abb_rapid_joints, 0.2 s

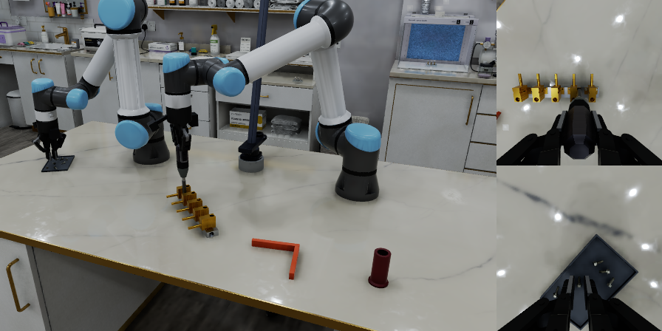R joints -76 1 142 148 93 31, 267 -744 47, -3 -10 -99, -95 30 0, 14. L joints 45 16 95 111 90 2, 381 -86 191, 0 0 -100, -67 -74 0, 34. Camera 1453 545 674, -86 -33 -39, -36 93 1
T_ROB_R: MoveAbsJ [-75.8,0.8,141.9,147.8,93.1,31.5], vmax, fine, tool0;
T_ROB_R: g_MoveTo 14.0;
T_ROB_L: MoveAbsJ [44.7,16.2,94.7,110.9,89.9,2.3], vmax, fine, tool0;
T_ROB_L: g_MoveTo 33.8;

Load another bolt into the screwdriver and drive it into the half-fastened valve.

T_ROB_R: MoveAbsJ [-75.8,1.7,142.2,149.0,93.0,31.4], vmax, fine, tool0;
T_ROB_R: g_MoveTo 11.0;
T_ROB_L: MoveAbsJ [44.7,16.3,94.9,111.2,89.9,2.3], vmax, fine, tool0;
T_ROB_L: g_MoveTo 0.0;
